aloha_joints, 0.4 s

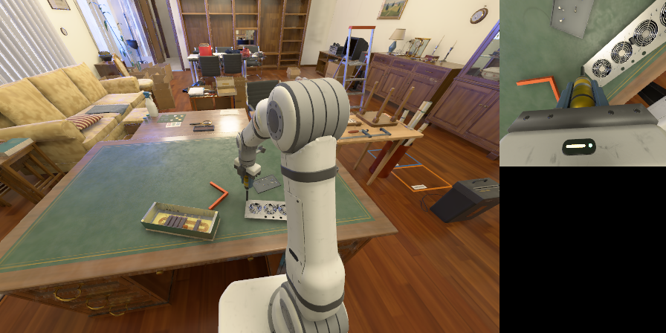R joints -11 21 113 1 47 -122, 522 89 151, 0 2 -100, -74 -67 -1, 33. Torso joints 430. Base. Camera 7 140 709, 74 -9 -66, -12 -99 0
[-0.185, 0.362, 1.966, 0.014, 0.820, -2.131, 0.30, 0.430, 0.000, 0.000, 0.000]

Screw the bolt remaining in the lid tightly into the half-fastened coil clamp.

[-0.187, 0.368, 1.969, 0.012, 0.814, -2.128, 0.00, 0.430, 0.000, 0.000, 0.000]
